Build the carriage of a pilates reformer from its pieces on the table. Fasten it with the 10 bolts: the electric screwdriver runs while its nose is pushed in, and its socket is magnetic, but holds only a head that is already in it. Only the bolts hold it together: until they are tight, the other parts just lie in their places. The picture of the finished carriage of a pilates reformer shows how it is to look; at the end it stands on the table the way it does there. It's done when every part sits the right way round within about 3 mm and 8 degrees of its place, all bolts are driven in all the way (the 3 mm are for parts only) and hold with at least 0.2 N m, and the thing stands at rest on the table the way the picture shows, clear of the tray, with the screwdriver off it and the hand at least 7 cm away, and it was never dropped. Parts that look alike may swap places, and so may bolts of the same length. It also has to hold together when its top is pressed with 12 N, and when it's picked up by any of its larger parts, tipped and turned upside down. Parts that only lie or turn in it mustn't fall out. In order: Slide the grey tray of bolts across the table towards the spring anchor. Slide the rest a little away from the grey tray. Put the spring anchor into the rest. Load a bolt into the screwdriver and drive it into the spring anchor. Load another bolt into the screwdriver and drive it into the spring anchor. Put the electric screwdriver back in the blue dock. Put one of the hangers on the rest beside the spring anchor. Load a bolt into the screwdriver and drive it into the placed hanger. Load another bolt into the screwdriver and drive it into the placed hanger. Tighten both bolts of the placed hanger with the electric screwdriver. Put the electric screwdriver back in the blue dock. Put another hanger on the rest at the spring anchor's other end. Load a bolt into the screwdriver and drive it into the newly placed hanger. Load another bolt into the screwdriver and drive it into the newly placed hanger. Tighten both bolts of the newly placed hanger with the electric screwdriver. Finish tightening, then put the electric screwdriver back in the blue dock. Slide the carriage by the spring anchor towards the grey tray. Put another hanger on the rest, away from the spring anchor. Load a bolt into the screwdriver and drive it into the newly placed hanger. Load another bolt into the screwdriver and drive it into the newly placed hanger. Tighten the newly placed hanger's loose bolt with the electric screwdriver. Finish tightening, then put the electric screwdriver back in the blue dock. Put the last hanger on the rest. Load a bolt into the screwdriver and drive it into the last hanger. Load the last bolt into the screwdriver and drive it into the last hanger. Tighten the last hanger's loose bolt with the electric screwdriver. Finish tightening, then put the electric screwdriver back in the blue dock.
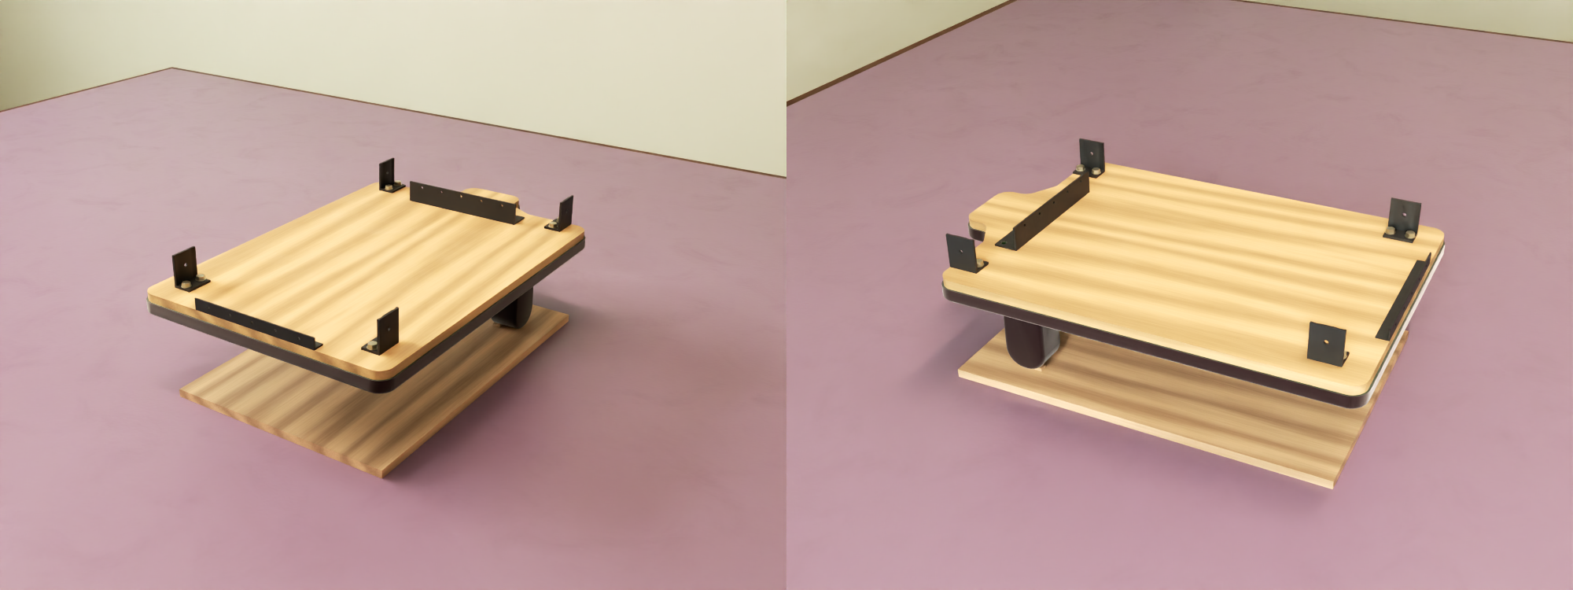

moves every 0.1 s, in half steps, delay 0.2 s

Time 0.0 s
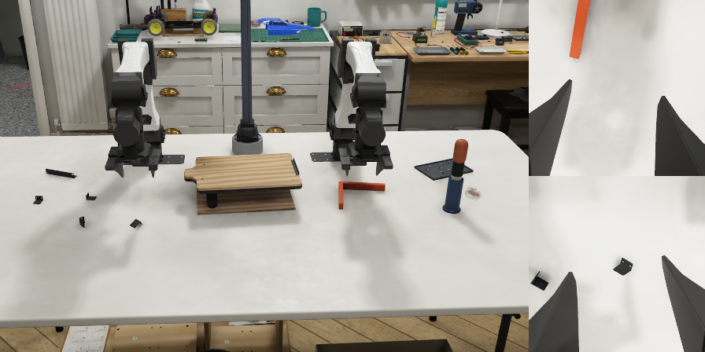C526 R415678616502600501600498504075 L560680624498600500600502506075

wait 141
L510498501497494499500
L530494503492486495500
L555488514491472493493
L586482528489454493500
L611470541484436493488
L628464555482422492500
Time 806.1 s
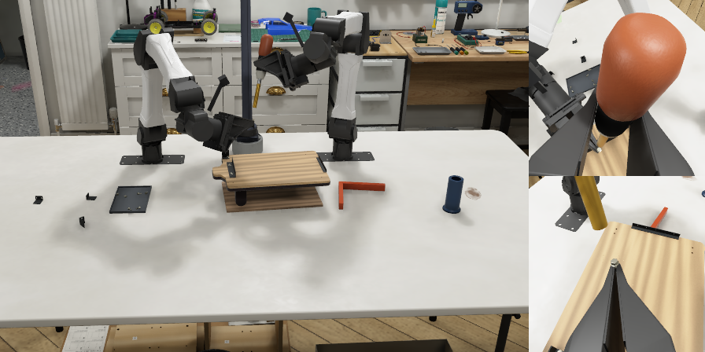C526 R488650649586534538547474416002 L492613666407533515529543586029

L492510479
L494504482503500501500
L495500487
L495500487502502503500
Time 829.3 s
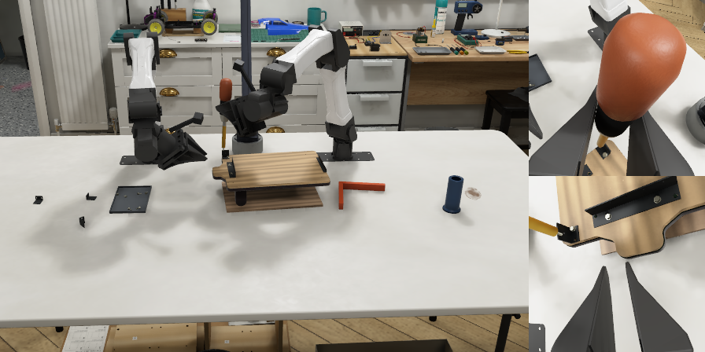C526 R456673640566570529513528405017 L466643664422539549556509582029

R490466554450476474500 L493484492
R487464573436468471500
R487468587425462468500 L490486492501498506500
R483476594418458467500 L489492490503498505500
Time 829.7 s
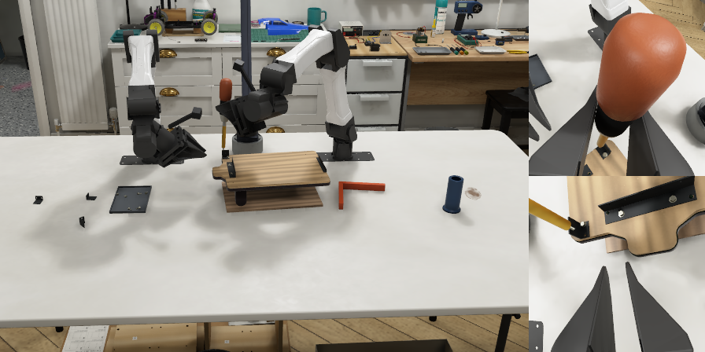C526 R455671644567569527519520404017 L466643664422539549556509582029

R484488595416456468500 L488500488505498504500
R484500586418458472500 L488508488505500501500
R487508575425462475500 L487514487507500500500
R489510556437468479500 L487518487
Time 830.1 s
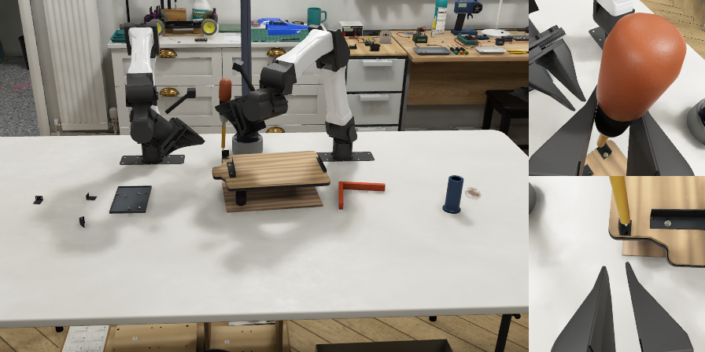C526 R453668658572568517535487407017 L465643663422539548555509583029

R494508536450476483500 L488514488507500500500
R498504520464482486500 L490506492
L492500491
L493498492
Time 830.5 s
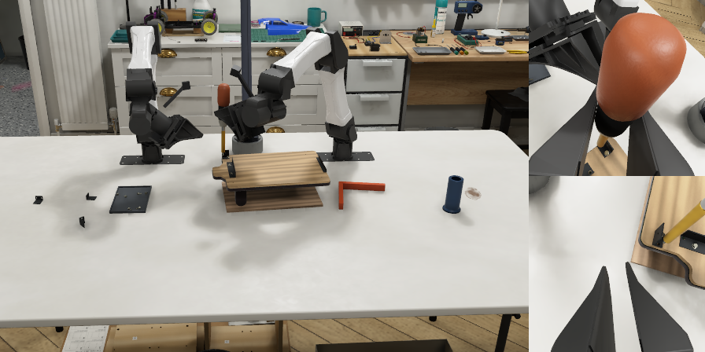C526 R451670669575565510547458422017 L464646662423540549555505583029

hold
hold
hold
R500498500492500495500
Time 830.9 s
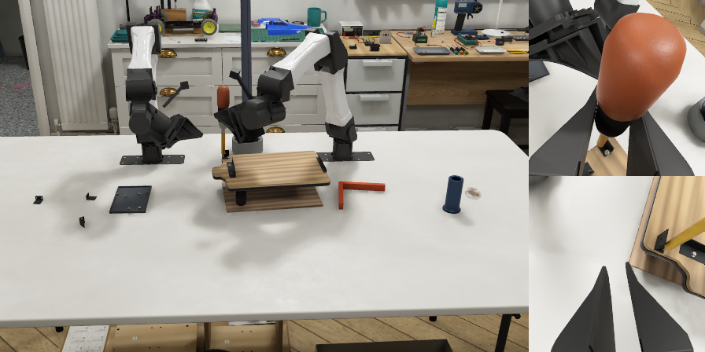C526 R451670670576564509549453426017 L464647662423540549555504583029

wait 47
L493488497504500507500
L496482498508502509500
L497476499509502511500
L497474499512502512500
L496474500513502511500
L495472499
L495472499515500510500
L495474499
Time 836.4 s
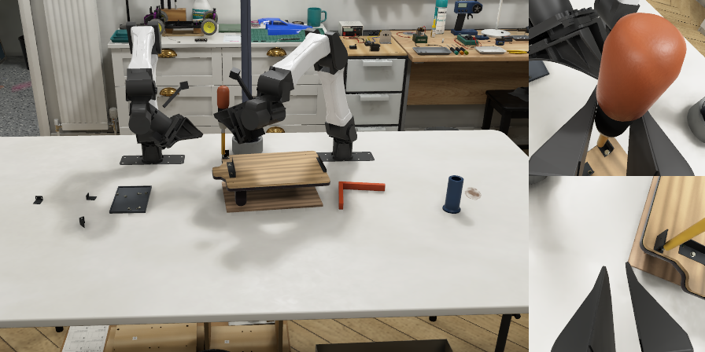C526 R450670670576564509549452427017 L464647662423539549555504583029

L495474499
L495476499
L495478499513502511500
hold
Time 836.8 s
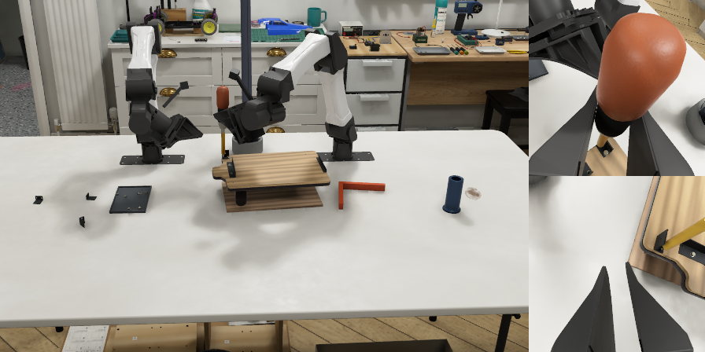C526 R450670670576564509549452427017 L464647662423539550555502584029

hold
hold
hold
hold
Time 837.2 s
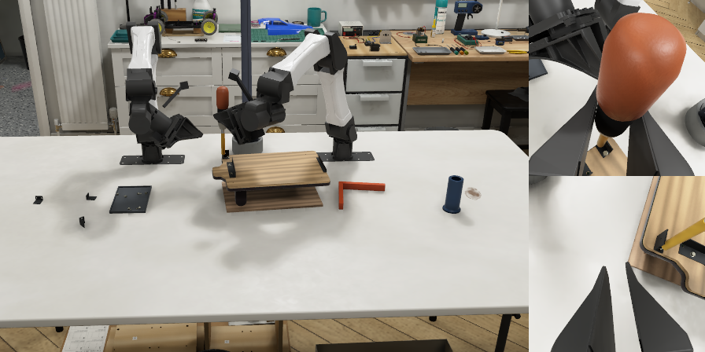C526 R450670670576564509549452427017 L464648662423539550555501584029

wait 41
L497476499509502511500
L497478499506502510500
L497482499505502509500
L496486498
L495490496507502508500
L495492496
L495494496
L495490496507502508500
hold
hold
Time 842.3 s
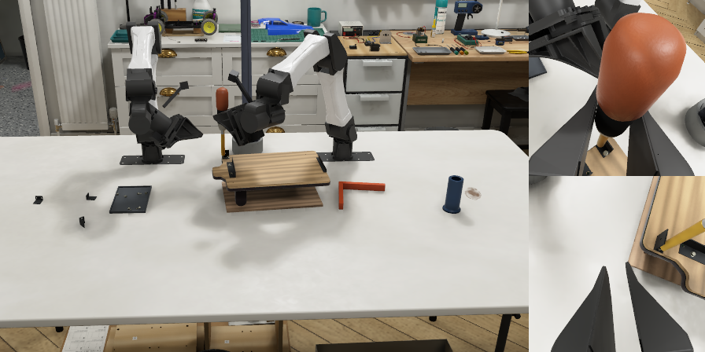C526 R450670670576564509548452427017 L464649661423539550555500584029

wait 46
R502496496502502499500 L499472503502502511500
R503496489513504506500 L503458505495502512500
R506494471528510511500 L505452509494502513500
R509492448542520517500 L505450509
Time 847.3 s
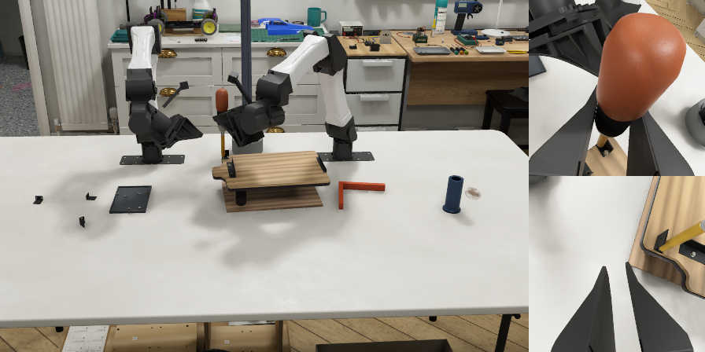C526 R450670670576564509548452427017 L464649661423539551555500584029

R513492425555528523500 L505450509
R518496413566536526500 L505450509492502514500
R520504404574540531500
R520514404579544535500
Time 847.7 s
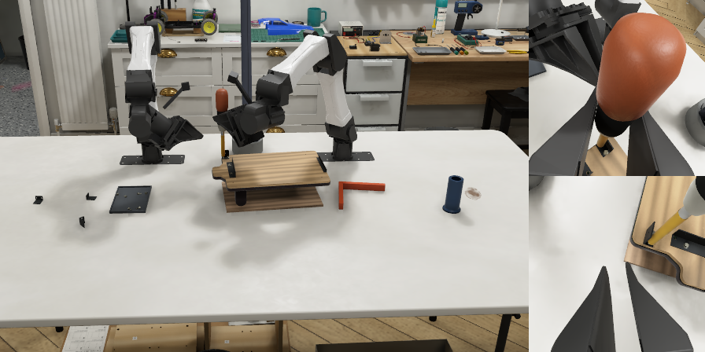C526 R452669663574566514545467417017 L464649661423539550555500584029

R519524410578544537500
R517530418575542537500
R512532435564536534500 L503462505497502511500
R507530454551530528500 L498478501503502510500
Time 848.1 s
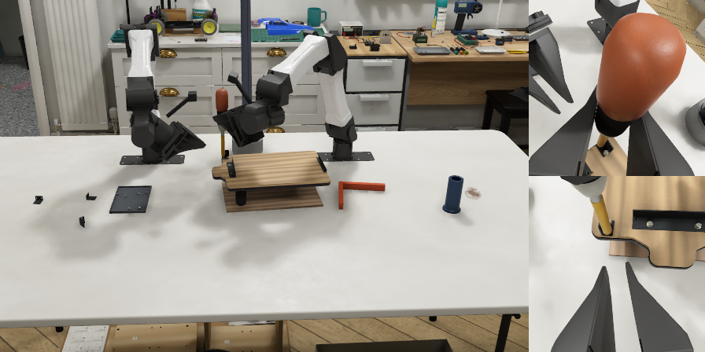C526 R455669650570568522533496406017 L464649661423539550555500584029

R503522473538520521500 L495486499505502509500
L495488499
R501510495 L495488499507502508500
L495490496
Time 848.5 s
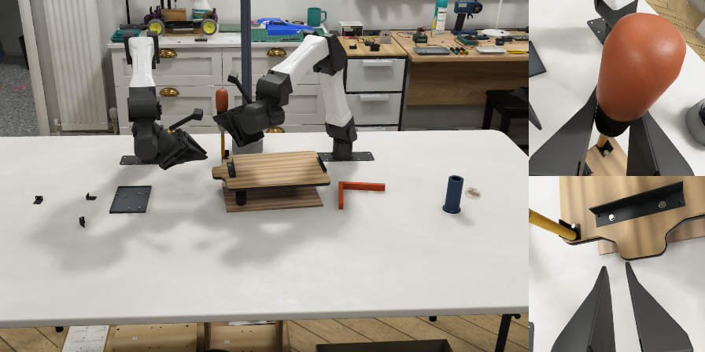C526 R457673641566570528518522404017 L464649661423539550555500584029

R500506500510502508500 L495492496
L495494496506502506500
hold
L496492498503500505500
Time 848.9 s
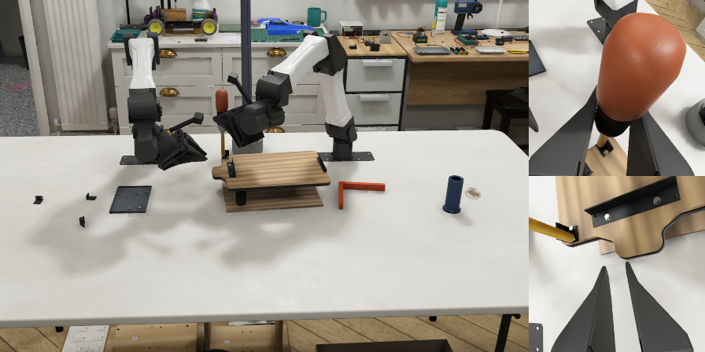C526 R457673640565570530514527405017 L464649661423539551555499584029

R502506499 L497482499502502508500
L499470503502502511500
L500466504
hold
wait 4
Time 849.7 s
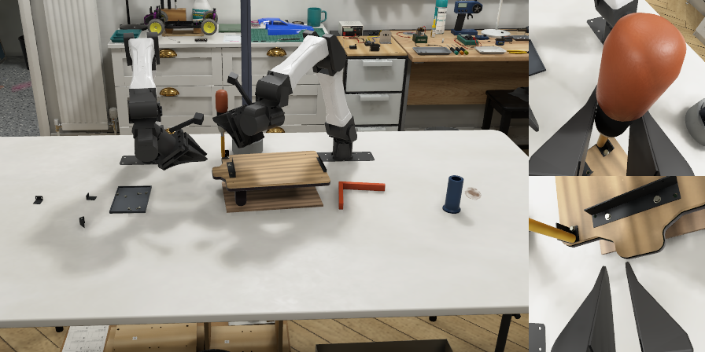C526 R457673640565570530514528405017 L464649661423539551555499584029

hold
hold
hold
hold
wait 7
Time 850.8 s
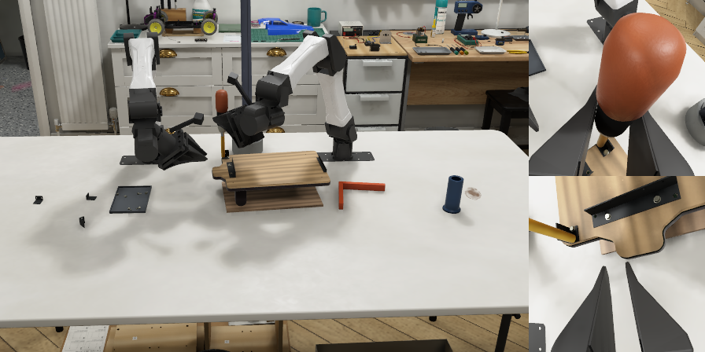C526 R457673640565570530514528405017 L464649661423539551555499584029

hold
hold
hold
hold
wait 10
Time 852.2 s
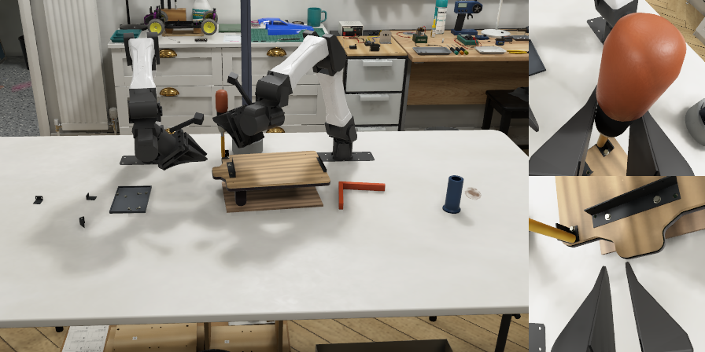C526 R457673640565570530514528405017 L464650661423539551555499584029

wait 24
L498484501501502506500
L496506498503500501500
L497526495503500493500
L498546492502498485500
L499564491501498478500
L501580490503498473500
L503588489500498469500
L506594490501498467500
L506592490
hold
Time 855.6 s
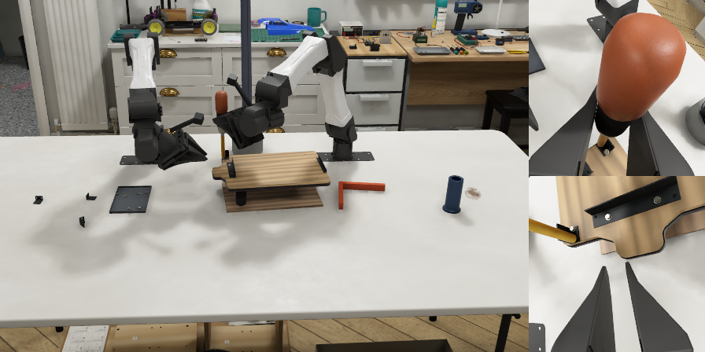C526 R457673640565570530514528405017 L464651661424540551555498584029

L506590490
L506590490
L506590490500498469500
hold
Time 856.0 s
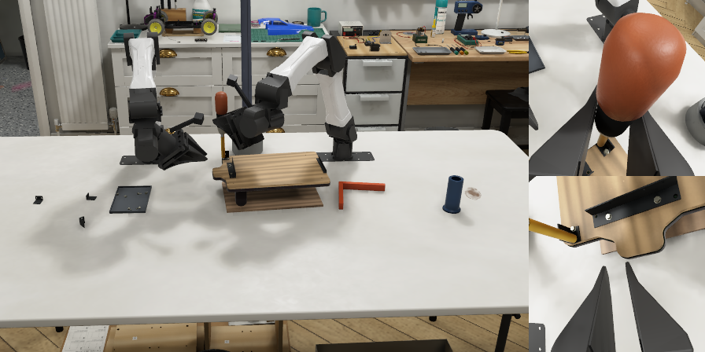C526 R457673640565570530514528405017 L464652661424540551555497584029

hold
L505590492
L505590492500498469500
L505590492
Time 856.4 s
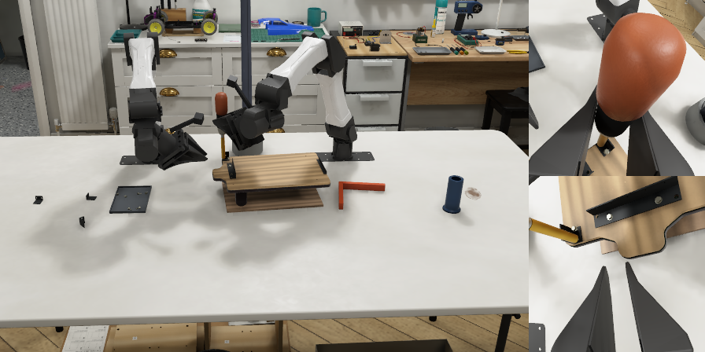C526 R457673640565570530514528405017 L464652660424540551555497584029

hold
L505590492
hold
L505590492
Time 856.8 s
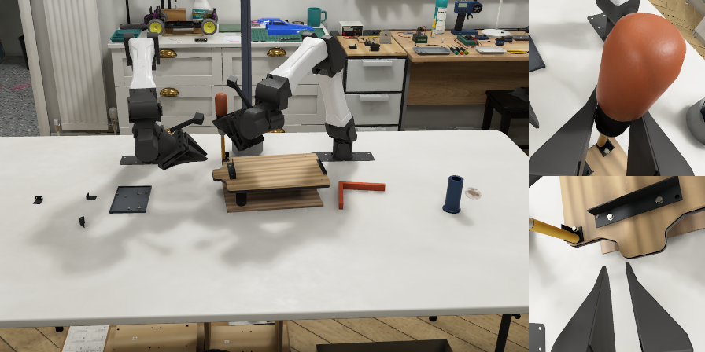C526 R457673640565570530514528405017 L463652660424540551555497584029

hold
hold
hold
L506586494
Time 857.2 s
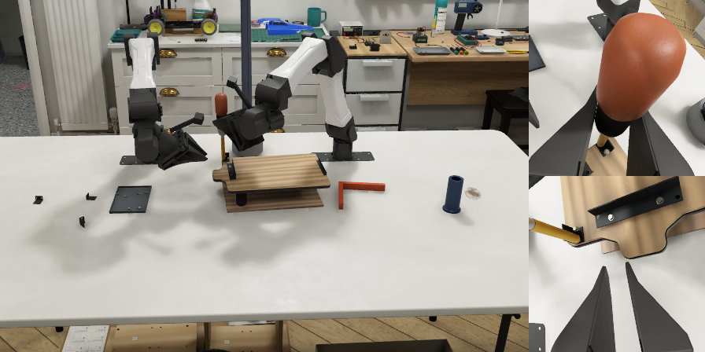C526 R457673640565570530514528405017 L463653660424540551555497584029

L505556497499498479500
L505516501498500492500
L504480507498500504500
L504452511497502514500
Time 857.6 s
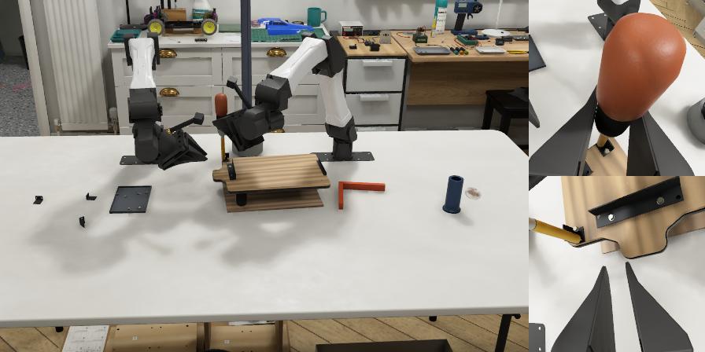C526 R457673640565570530514528405017 L463653660424540551554497584029

L504444514493502516500
L504444514493502516500
L504444514
hold
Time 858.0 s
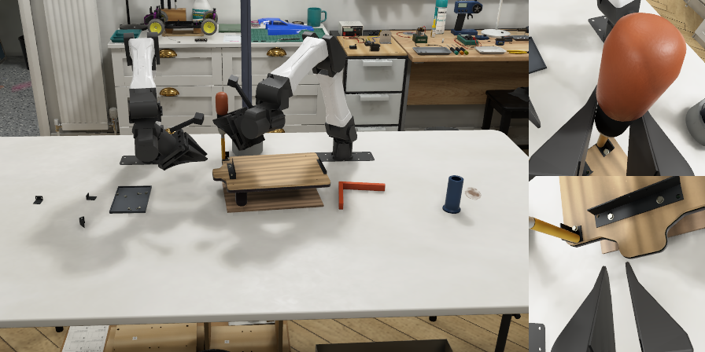C526 R457673640565570530514528405017 L464650660423538551554497584029

hold
hold
hold
hold
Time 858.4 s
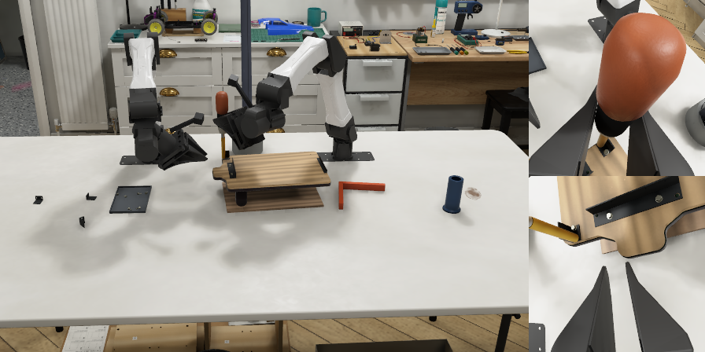C526 R457673640565570530514528405017 L464650660423538551554497584029

hold
hold
hold
hold
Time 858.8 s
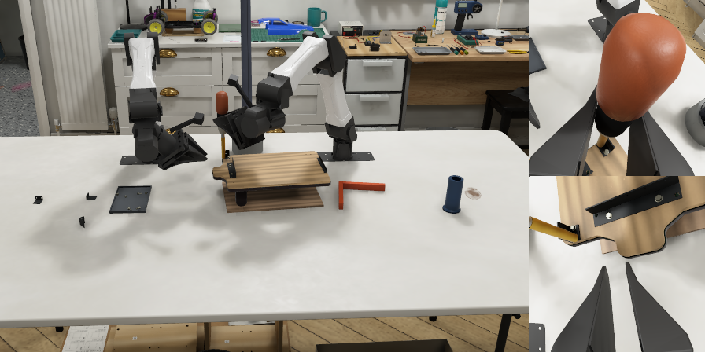C526 R457673640565570530514528405017 L464650660423538551554498584029

hold
hold
hold
hold
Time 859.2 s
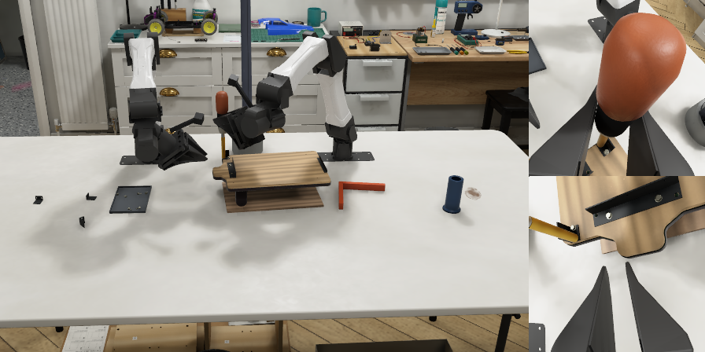C526 R457673640565570530514528405017 L464650660423538551554498584029

hold
hold
hold
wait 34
L502458511494502513500
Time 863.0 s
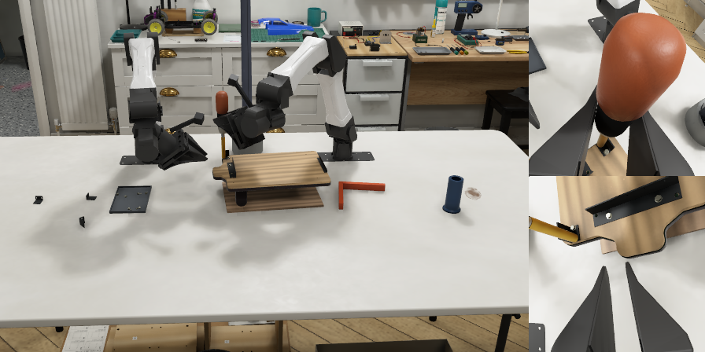C526 R457673640565570530514528405017 L464650660423538551554498584029

L500504504497502499500
L501552497502500485500
L501578495503498477500
L502592492504498472500
L502594492503498470500
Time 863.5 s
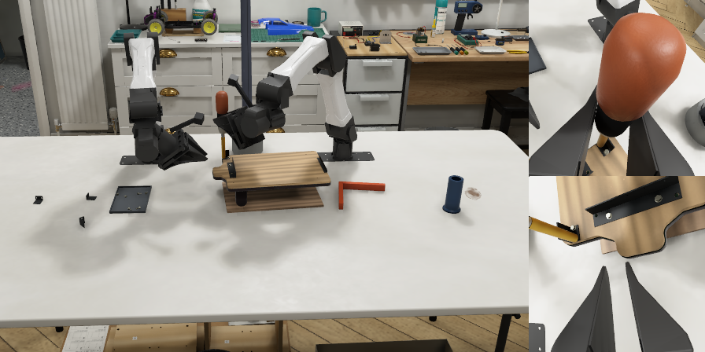C526 R457673640565570530514528405017 L464650660423538551554497584029

L503580493504498475500
L504514502499500494500
L505452509497502514500
L507438512495502519500
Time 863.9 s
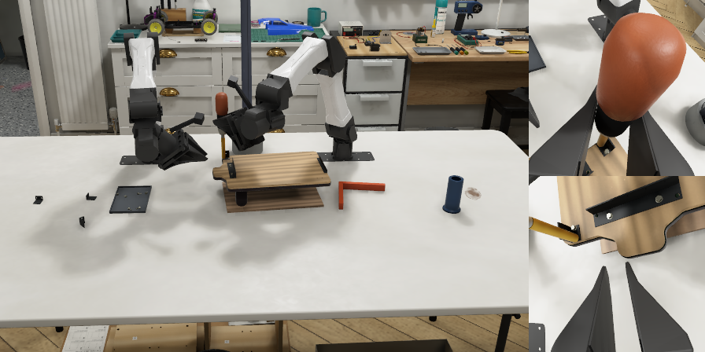C526 R457673640565570530514528405017 L464652660424539551554496584029

L505438513
hold
hold
hold
